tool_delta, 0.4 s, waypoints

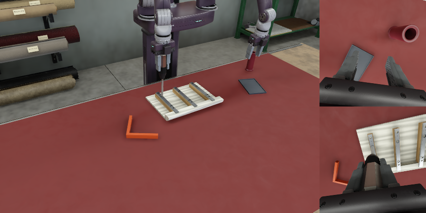R 20 585 1132, 1 100 0, 88 0 48, 33. L 514 643 1397, -7 99 13, 88 0 48, 60. Base. Camera 1543, 1 58 81, 100 -1 0

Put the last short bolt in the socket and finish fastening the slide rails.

R501499501500500500467 L500500500 B500500500
